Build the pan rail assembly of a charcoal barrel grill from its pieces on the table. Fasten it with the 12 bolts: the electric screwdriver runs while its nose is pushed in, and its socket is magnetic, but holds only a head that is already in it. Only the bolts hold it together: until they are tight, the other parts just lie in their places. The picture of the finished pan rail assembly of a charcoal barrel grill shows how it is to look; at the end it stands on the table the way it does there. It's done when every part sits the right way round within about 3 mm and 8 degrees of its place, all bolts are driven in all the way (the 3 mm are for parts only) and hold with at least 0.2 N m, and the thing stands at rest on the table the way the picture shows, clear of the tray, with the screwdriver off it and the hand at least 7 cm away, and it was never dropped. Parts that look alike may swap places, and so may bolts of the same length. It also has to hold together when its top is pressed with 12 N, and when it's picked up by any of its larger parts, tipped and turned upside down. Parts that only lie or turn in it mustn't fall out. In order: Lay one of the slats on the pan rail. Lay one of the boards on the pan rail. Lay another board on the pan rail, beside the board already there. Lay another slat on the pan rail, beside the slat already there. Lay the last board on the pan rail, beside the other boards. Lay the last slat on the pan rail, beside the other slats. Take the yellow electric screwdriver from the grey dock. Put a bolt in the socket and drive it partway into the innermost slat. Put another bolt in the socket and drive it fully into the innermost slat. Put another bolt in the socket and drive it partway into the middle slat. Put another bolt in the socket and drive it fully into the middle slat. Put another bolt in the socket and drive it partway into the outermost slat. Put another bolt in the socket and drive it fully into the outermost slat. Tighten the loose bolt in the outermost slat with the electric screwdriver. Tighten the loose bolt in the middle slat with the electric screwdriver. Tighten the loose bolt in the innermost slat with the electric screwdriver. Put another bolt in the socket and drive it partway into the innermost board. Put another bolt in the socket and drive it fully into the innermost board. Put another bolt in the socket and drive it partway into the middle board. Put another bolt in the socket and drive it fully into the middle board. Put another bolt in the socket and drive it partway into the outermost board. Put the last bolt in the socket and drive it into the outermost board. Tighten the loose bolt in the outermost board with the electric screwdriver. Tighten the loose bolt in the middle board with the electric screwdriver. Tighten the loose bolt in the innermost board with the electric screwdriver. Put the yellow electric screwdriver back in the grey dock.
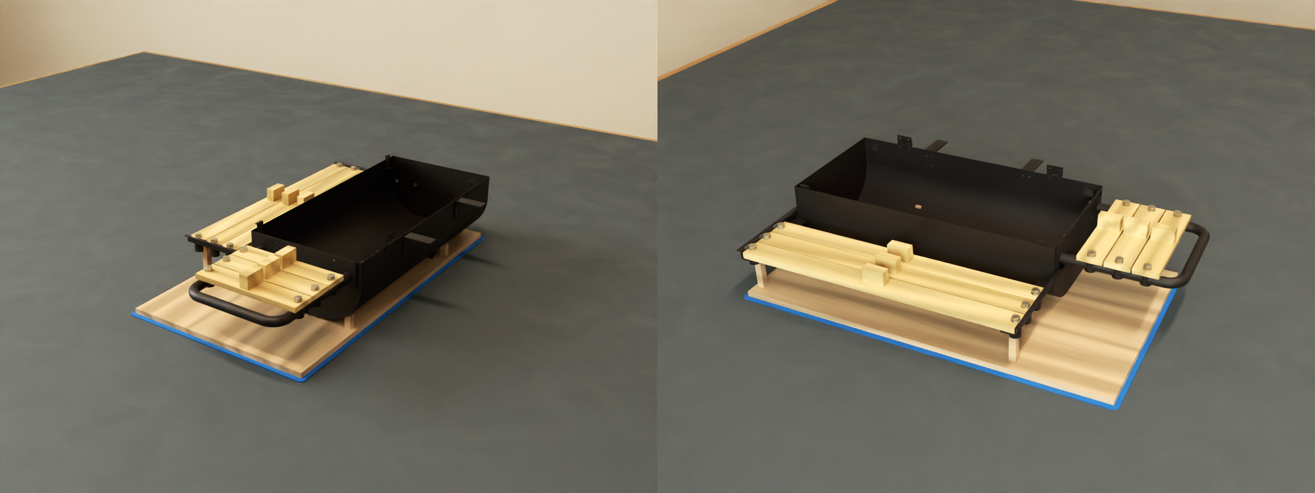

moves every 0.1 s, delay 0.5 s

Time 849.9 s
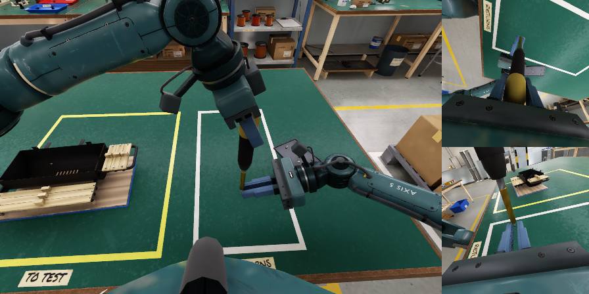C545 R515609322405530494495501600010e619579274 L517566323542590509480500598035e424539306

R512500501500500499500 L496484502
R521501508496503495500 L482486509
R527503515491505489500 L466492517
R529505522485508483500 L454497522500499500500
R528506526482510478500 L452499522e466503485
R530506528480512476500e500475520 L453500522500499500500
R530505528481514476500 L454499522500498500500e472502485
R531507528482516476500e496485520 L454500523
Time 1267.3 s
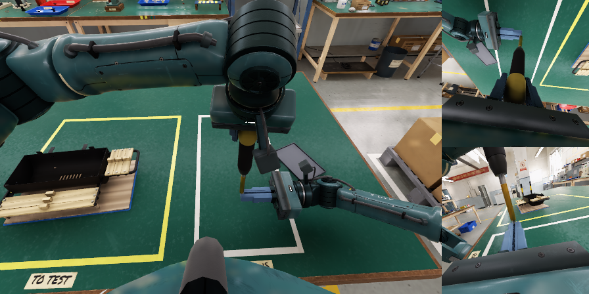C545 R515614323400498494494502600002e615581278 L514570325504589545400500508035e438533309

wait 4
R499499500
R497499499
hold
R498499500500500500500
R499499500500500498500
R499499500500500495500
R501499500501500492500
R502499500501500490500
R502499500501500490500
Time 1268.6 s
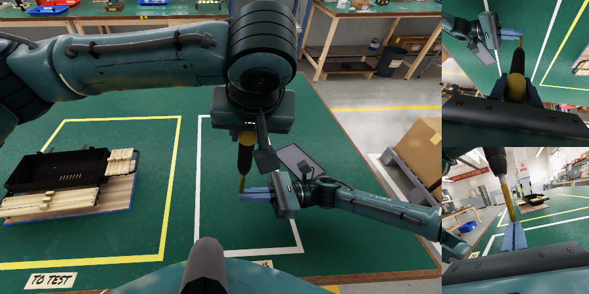C545 R514614322400498494494502600002e614582278 L514570325503589545400500508035e438533309

R501499500500500491500
R501499500500500492500
R501499500500500494500
hold
hold
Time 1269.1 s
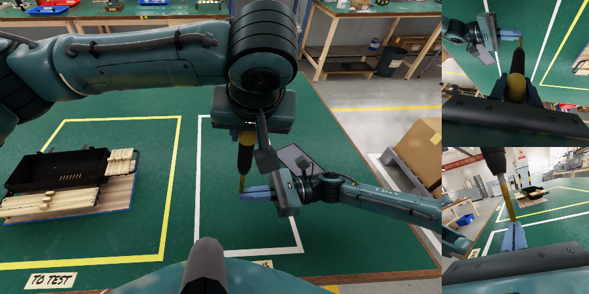C545 R514614322401511494494501600002e617577279 L514570325503589545400499508035e438533309

hold
hold
hold
hold
hold
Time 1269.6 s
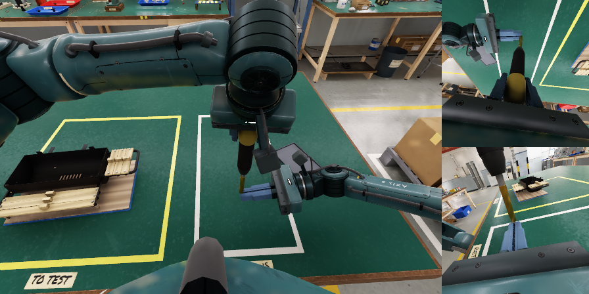C545 R515614323403522494495502600002e619572280 L514570325503589545400500508035e438533309

hold
L500500500500502500500
L501500499500507500500
L502499499500513500500
L502499499500517500500
L502500500500519499500
L502500499500519499500
L502499499500519499500
L502499499500519500500
L502499499500519500500
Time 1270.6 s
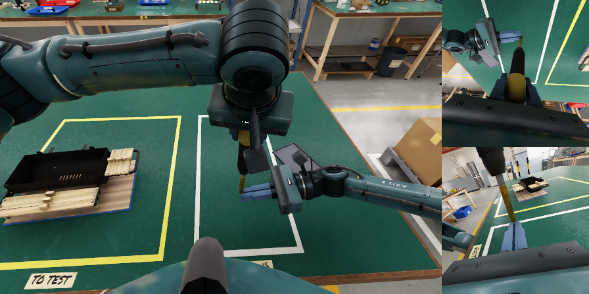C545 R515614322402521494494502600002e619572280 L515570325509589544402499521035e436533308

L502499499500519499500
L501499498500519499500
L502498498500519499500
L502499498500519499500
L502499499500519499500
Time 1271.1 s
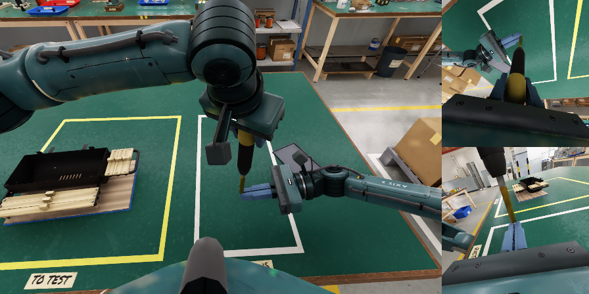C545 R515614323402521494495502600001e619572280 L515570325523589538415500553035e430536307

L501499499500519499500
L501498498500519499500e495502498
Re500498502 L501498498500519500500
L501499498500519500500e498502499
Re502503500 L500501498500517499500
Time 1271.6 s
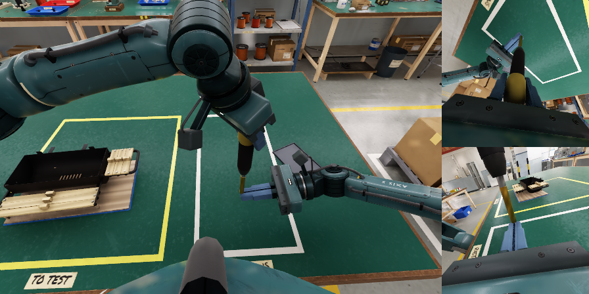C545 R515614322402521494495502600002e619572280 L516570324535589528438500579035e425540306

L500497499500515499500e499500500
L500500498500511500500
hold
hold
hold
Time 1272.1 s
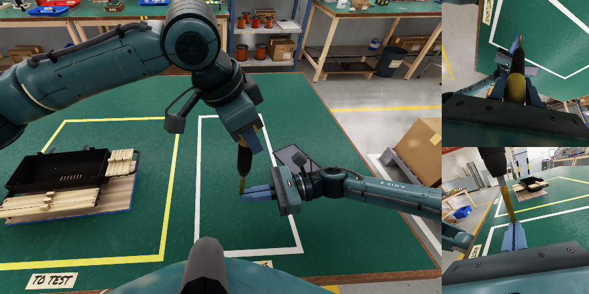C546 R515615322402521494495502600002e618573281 L517572324543589514469500595035e423544305

hold
hold
hold
hold
hold
hold
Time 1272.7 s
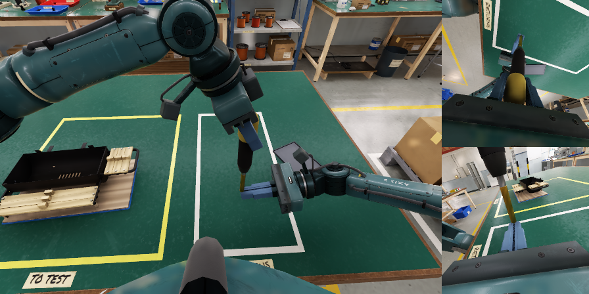C545 R515612323402521494495502600001e619571281 L517569324544589509481500598035e423541306

hold
hold
hold
R500500500500500499514
R500500500500500499508
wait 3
R500500500
R502500500 L499496500
R506500500 L496489499500499500500
R511499501501500500500 L487486499500497501500
R517499501503499498500 L469491498499492501500
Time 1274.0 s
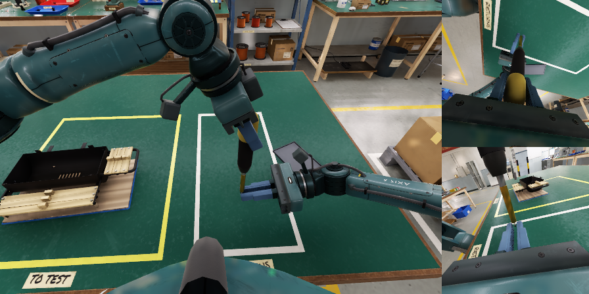C545 R515612323403522494495502600009e619571281 L517569324545589509480500598035e423541306

R521499500508497495500 L453497499499489501500
R519498499514494492500 L444499499499487502500
R516497500518492489500 L444499498499486502500
R516496500520492488500 L444499498499486502500
R516495500521491487500 L444500497499486502500e458498468
R517496500521490487500 L445499497499486502500
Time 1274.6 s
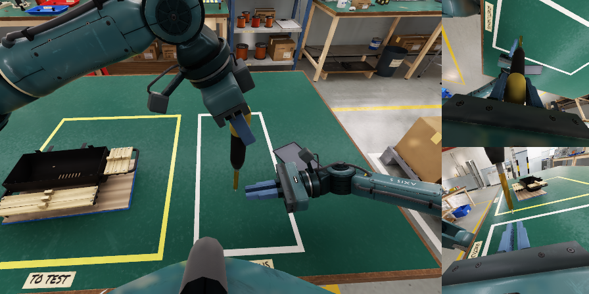C545 R519612323403523494494500600009e621569279 L511565323543590511475500597035e418540304

R518496500520489487500 L445498497499486502500
R518496499519488487500 L444499497499487502500
R517495500519487487500 L443498498499486501500
R517496500519486487500 L443499497500486501500
R518495500518486487500 L444500497500486501500
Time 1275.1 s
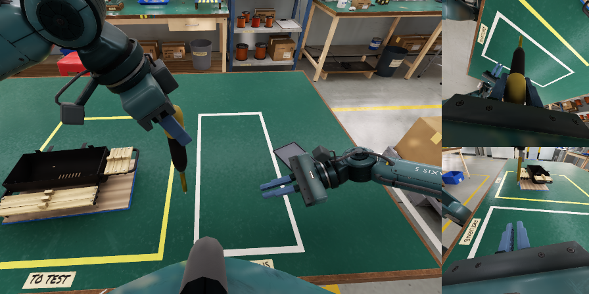C545 R528611322410543493479471593009e626561277 L482565322537591520452500588035e395541290

R518494499516485487500 L444501498500486501500
R518495499515484487500 L444501499500486501500
R518495500515483487500 L444501498500486500500
R519495500514482487500 L445500497501486500500
R519494500513481487500 L444500497501486500500
